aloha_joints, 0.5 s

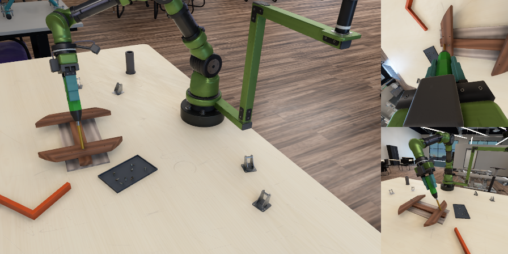R joints -8 28 -24 86 11 89 -53, 464 15 189, 5 43 -90, 1 -90 -43, 33. Camera 602 977 674, -42 -74 -54, -88 47 3
[-0.131, 0.492, -0.419, 1.509, 0.201, 1.562, -0.927, 0.36]

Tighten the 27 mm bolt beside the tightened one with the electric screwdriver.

[-0.257, 0.453, -0.457, 1.401, -0.028, 1.639, -0.752, 0.01]
